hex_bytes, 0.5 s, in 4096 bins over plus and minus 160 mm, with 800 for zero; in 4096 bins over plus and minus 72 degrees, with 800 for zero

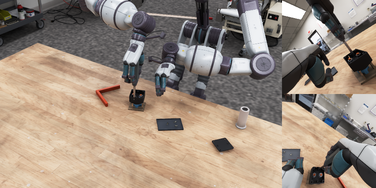R -11 763 1257, 2 100 0, -52 1 -85, 25, tips 20 33 153, 33 79 154, 8 76 154. L 110 856 1253, -6 83 -56, 18 56 81, 2, tips 24 -42 133, 27 -74 136, 9 -54 92. Base. Camera 1699, 1 56 83, 100 -3 0

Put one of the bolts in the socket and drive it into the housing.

7F47FF82E800800800EB48008008008058168137FA7E77EF800800800800800800FAE800800800800800800800800800800800800
